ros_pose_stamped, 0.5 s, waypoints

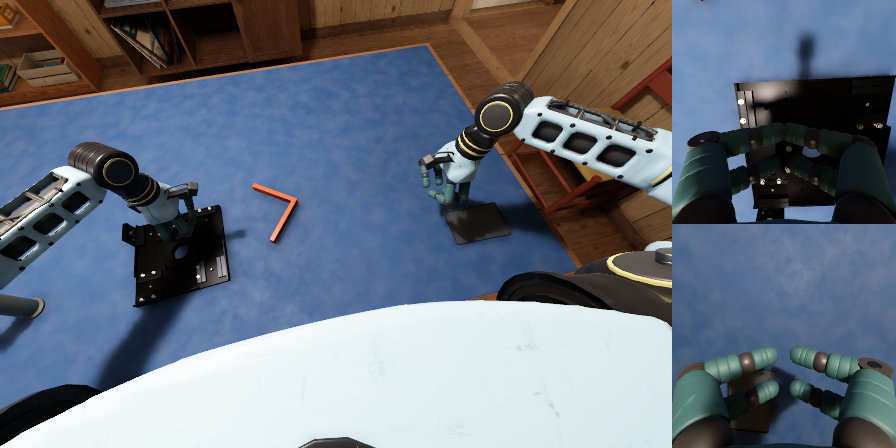R 386 -303 865, -2 21 -98, 99 10 0, 9, tips 19 -13 109, 19 13 109, -19 13 109, -19 -13 109. L 459 265 813, 0 -12 -99, -100 -2 0, 0, tips 19 5 108, 19 -6 108, -19 -11 109, -19 12 109. Base. Camera 114 -14 1368, 43 -10 -90, -22 -97 0
right_pose: {position: {x: 0.3855, y: -0.3034, z: 0.8648}, orientation: {x: -0.666, y: -0.739, z: -0.071, w: 0.078}}
right_gripper: {position: 0.0092}
right_thumb: {thumb_x: 0.0186, thumb_y: -0.0126, thumb_z: 0.1087}
right_index: {index_x: 0.0186, index_y: 0.0129, index_z: 0.1090}
right_middle: {middle_x: -0.0186, middle_y: 0.0129, middle_z: 0.1091}
right_ring: {ring_x: -0.0186, ring_y: -0.0130, ring_z: 0.1090}
left_pose: {position: {x: 0.4591, y: 0.2646, z: 0.8132}, orientation: {x: 0.712, y: -0.699, z: 0.041, w: 0.043}}
left_gripper: {position: 0.0000}
left_thumb: {thumb_x: 0.0186, thumb_y: 0.0048, thumb_z: 0.1076}
left_index: {index_x: 0.0186, index_y: -0.0056, index_z: 0.1077}
left_middle: {middle_x: -0.0186, middle_y: -0.0113, middle_z: 0.1090}
left_ring: {ring_x: -0.0186, ring_y: 0.0121, ring_z: 0.1088}
base: {forward: 0.0000, left: 0.0000, turn_left: 0.000}

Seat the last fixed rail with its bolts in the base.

right_pose: {position: {x: 0.3855, y: -0.3036, z: 0.8648}, orientation: {x: -0.666, y: -0.739, z: -0.072, w: 0.078}}
right_gripper: {position: 0.0091}
right_thumb: {thumb_x: 0.0186, thumb_y: -0.0123, thumb_z: 0.1087}
right_index: {index_x: 0.0186, index_y: 0.0123, index_z: 0.1090}
right_middle: {middle_x: -0.0186, middle_y: 0.0134, middle_z: 0.1091}
right_ring: {ring_x: -0.0186, ring_y: -0.0131, ring_z: 0.1086}
left_pose: {position: {x: 0.4603, y: 0.2704, z: 0.8114}, orientation: {x: 0.730, y: -0.681, z: 0.042, w: 0.043}}
left_thumb: {thumb_x: 0.0186, thumb_y: -0.0010, thumb_z: 0.1028}
left_index: {index_x: 0.0186, index_y: 0.0042, index_z: 0.0998}
left_middle: {middle_x: -0.0186, middle_y: 0.0006, middle_z: 0.1000}
left_ring: {ring_x: -0.0186, ring_y: 0.0002, ring_z: 0.0998}
base: {forward: -0.0001, left: 0.0001, turn_left: 0.000}
